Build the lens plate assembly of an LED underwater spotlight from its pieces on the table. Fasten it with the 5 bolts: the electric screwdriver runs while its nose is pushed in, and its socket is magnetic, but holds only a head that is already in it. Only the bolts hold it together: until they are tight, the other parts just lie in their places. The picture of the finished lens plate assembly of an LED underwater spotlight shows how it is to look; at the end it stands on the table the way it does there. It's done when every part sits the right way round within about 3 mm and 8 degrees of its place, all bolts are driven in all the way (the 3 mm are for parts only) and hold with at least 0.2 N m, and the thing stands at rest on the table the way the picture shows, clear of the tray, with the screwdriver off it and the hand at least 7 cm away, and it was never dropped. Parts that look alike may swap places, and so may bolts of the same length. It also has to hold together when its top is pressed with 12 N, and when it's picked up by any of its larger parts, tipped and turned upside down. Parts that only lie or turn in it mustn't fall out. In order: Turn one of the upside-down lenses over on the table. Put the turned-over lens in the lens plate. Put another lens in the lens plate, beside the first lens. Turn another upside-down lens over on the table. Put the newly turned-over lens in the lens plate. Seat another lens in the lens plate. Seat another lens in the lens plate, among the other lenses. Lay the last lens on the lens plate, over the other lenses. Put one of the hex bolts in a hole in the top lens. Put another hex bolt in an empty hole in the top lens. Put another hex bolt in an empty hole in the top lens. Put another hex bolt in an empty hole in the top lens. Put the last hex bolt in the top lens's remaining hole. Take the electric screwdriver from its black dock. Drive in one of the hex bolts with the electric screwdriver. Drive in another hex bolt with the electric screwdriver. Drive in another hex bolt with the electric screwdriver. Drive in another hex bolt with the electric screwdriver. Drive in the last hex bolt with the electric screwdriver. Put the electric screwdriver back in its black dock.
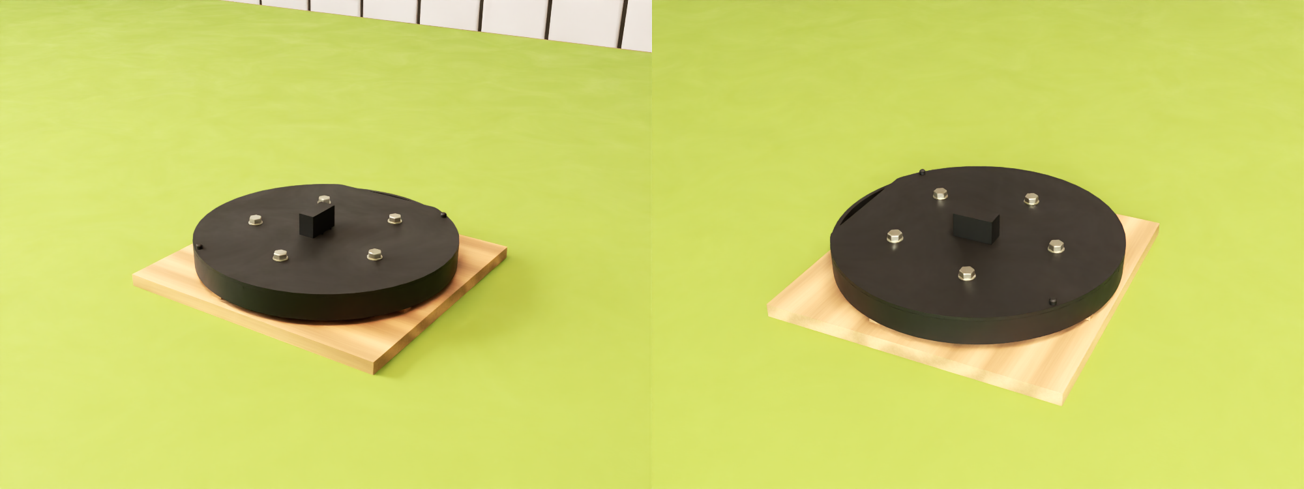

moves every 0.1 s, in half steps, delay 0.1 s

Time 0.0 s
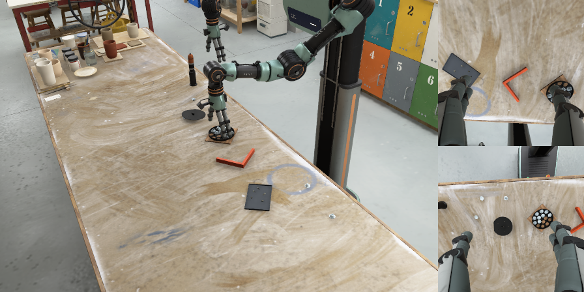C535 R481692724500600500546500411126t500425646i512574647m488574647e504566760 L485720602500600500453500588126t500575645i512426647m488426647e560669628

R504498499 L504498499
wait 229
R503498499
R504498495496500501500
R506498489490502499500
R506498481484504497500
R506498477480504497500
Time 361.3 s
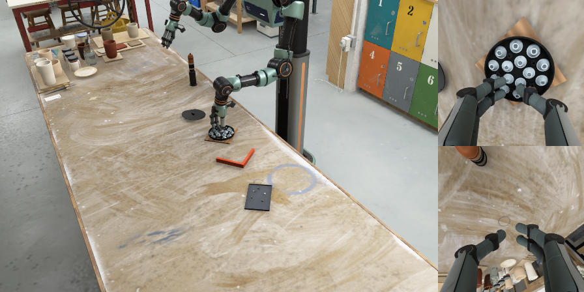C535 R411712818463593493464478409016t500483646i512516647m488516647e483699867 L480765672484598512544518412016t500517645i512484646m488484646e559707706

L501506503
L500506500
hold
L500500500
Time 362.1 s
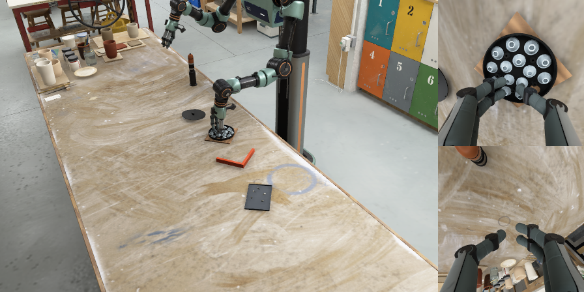C535 R411712818463593493464478409016t500483646i512516647m488516647e483699867 L479766672483598514538519409016t500517645i512484646m488484646e558706705

L498500499t500501501
L499502497
L503500497
L507500498
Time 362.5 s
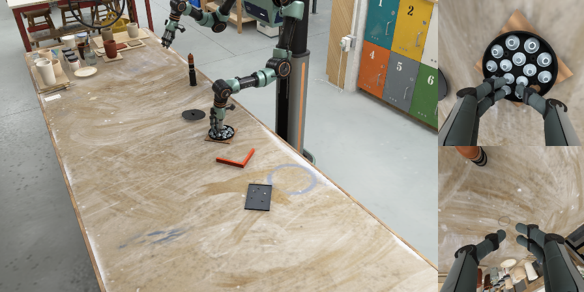C535 R411712818463593493464478409016t500483646i512516647m488516647e483699867 L479767672483598514538519409015t500516645i512484646m488484646e557706705

L508502501
L507502504
L504502506
L502502507t500502501
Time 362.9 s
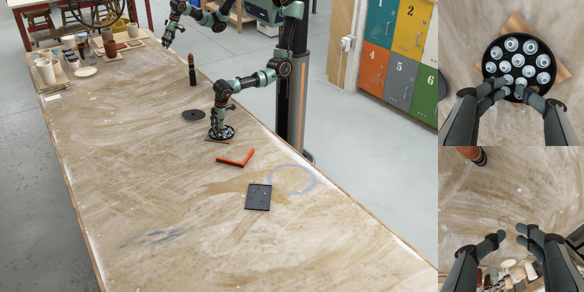C535 R411712818463593493464478409016t500483646i512516647m488516647e483699867 L480767672483598514538519409015t500516645i512484646m488484646e558706705

L498502506
L496502505
L495502503
L496502501
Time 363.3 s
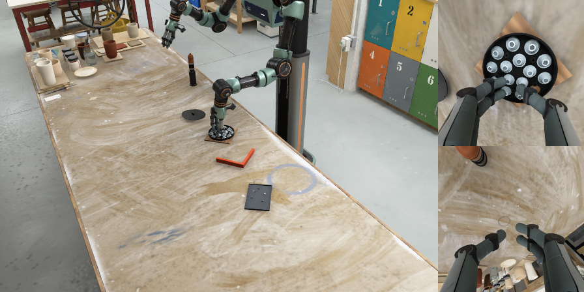C535 R411712818463593493464478409016t500483646i512516647m488516647e483699867 L479767673483598513538519409017t500518646i512484646m488484646e557706706

L497502497
L499502496
L503502497
L506502500
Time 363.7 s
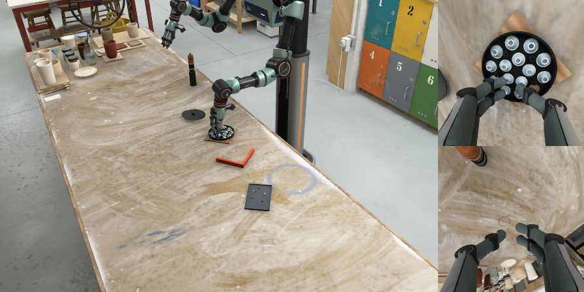C535 R411712818463593493464478409016t500483646i512516647m488516647e483699867 L479767672484598514538519409015t500516645i512484646m488484646e557706705

L508502503
L507502504
L506502506
L504502508t500503500
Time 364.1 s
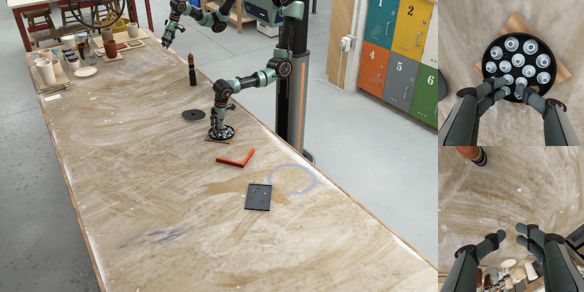C535 R411712818463593493464478409016t500483646i512516647m488516647e483699867 L479767672483598514538519409015t500516645i512484646m488484646e558706705

L500502506
L498502506t500502500
L497500501t500501501
L498494499
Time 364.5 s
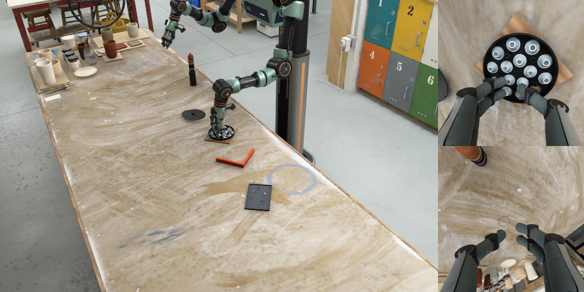C535 R411712818463593493464478409016t500483646i512516647m488516647e483699867 L479767673483598513538519409018t500519645i512484646m488484646e558706706

L501488496499500497500t500500501
L506486489495500490500t500499500
L509488486493500483500
L509494484492500480500
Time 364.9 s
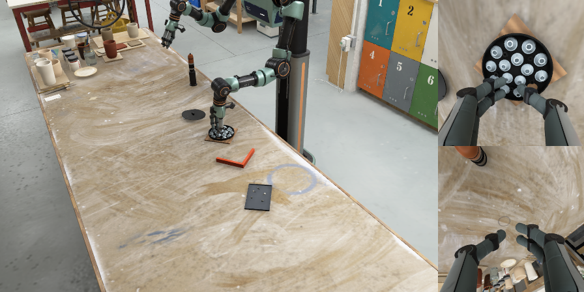C535 R411712818463593493464478409016t500483646i512516647m488516647e483699867 L480765671488599512539515409018t500518646i512484646m488484646e556706705

L509498486492500485500
hold
L503498499499500497500
hold
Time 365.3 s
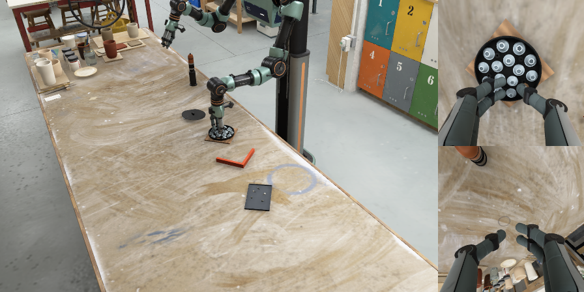C535 R411712818463593493464478409016t500483646i512516647m488516647e483699867 L481765669497600508540508409017t500518646i512484646m488484646e552705705

L502498501
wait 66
Rt500496501i500504501m500503501
Rt500481505i500519504m500518504
Rt500464505i500535504m500539504
Rt500451500i500548500m500546501
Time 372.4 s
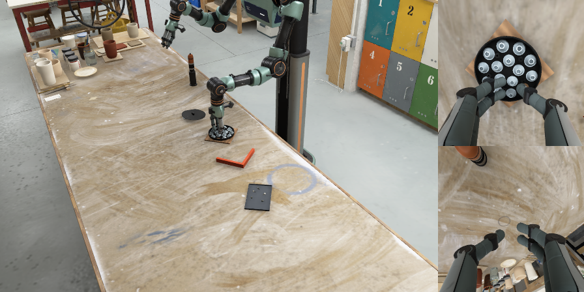C535 R411712818463593493464478409026t500477647i512521648m488521648e483699867 L481765669497600508540508409017t500518646i512484646m488484646e551704705

Rt500462496i500538497m500541496
Ri500526495
Rt500488496
hold
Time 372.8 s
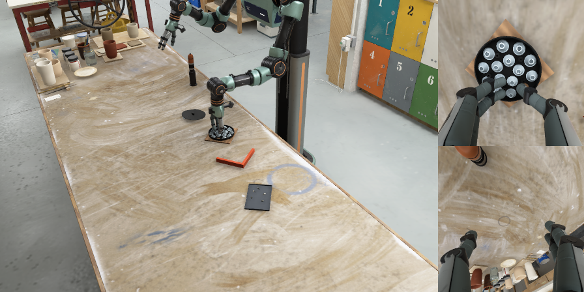C535 R411712818463593493464478409122t500430647i512568649m488570648e483699867 L481765669497600508540508409017t500518646i512484646m488484646e551704705

hold
Rt500499500
Rt500501500
hold
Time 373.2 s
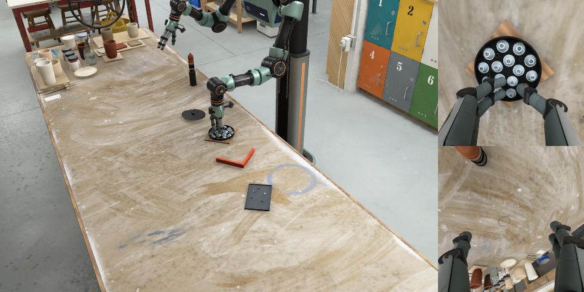C535 R411712818463593493464478409126t500424645i512573647m488574647e483699867 L481765669497600508540508409017t500518646i512484646m488484646e551704705

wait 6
Rt500504500i500497500m500497500
R499506504501504498500t500512500i500489500m500489500 L504492501
R496518507499508496500t500512500i500489500 L504484499
R489534513498516493500t500510499i500489499m500490499 L507470498497498501500
R481550519497524491500t500507499i500490499m500490499 L509452497496496505500
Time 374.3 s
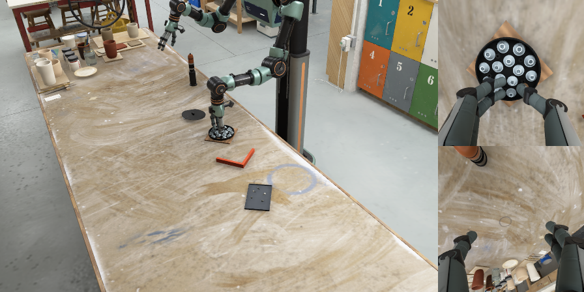C535 R410714819465593494461479410112t500435646i512564647m488564647e484700867 L481763669497600508540508409017t500518646i512484646m488484646e552705705

R472566527496530486500t500506500i500489500m500490500 L515436492493492508500
R468578534495536484500t500505500i500488500m500489500 L517422487491490510500
R465584535493540483500t500506501i500487498m500488500 L521414486487488513500
R466584533493540483500t500507500i500488494m500489496 L524408485485486514500
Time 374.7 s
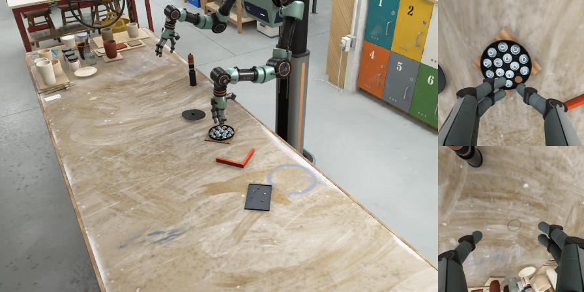C535 R405727824473596497442482421092t500443645i512551647m488553647e483700865 L483751667492600502544506410017t500518646i512484646m488484646e558706704

R466584533492540485500t500508500i500487487m500488491 L528410486484486516500
R466582533490538486500t500508499i500488486m500487484 L528410484484486516500
R470576532490534486500t500509496i500489490m500489488 L529410482484486516500
R474564529491530489500t500509492i500490496m500490493 L527410482483486513500
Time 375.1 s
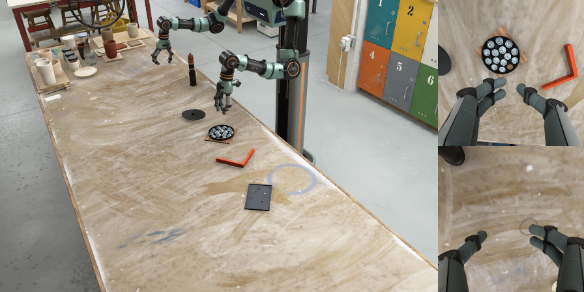C535 R398745830485599498420486442066t500452645i512534635m488536638e480699863 L488733663481598490552501415017t500518646i512484646m488484646e568705698

R483546520494522494500t500510489i500490499m500490498 L523418482485488512500
R492528512497514497500t500512487i500488499m500489499 L519432487489490509500
R498510506498506499500t500510491i500495499m500489499 L514454490492492506500
Rt500508496i500495500m500494500 L509468492494494504500
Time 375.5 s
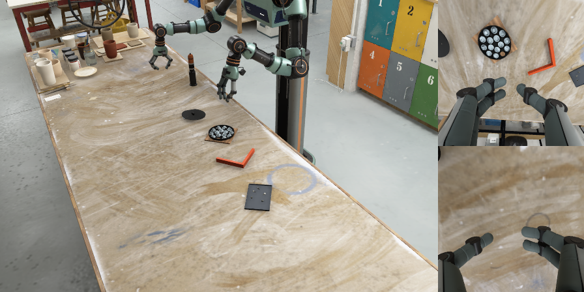C535 R394756835491599495411489456040t500465634i512522631m488523631e476697860 L492716660474594477560497420017t500518646i512484646m488484646e575701690

Rt500506499i500497500m500496500 L506484496
Rt500505500
Rt500508500
hold
